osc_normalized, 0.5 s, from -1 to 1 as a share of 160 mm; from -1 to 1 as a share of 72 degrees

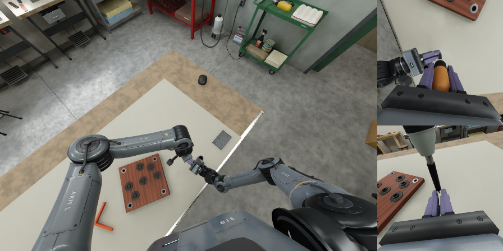R 316 -34 122, 75 52 -41, 57 -82 0, 9. L 325 -27 263, 0 0 -100, 98 21 0, 31. Base. Camera 213 -17 1024, 35 -11 -93, -30 -95 0

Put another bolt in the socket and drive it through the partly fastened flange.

[-0.073, -0.176, 0.002, 0.085, 0.114, -0.068, 0.80, -0.012, 0.214, 0.037, -0.012, 0.011, -0.001, 0.99, 0.000, 0.000, 0.000]
